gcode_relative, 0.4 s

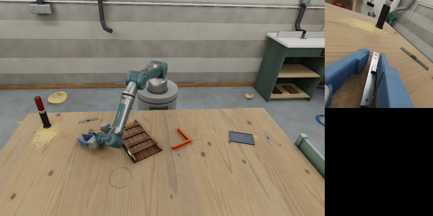R 548 -485 785, -53 -79 -31, -84 53 10, 22. Base. Camera 1534 -146 1654, -82 10 -56, 10 99 3

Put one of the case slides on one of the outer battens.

G91 G1 X0.5 Y0.4 Z-2.0
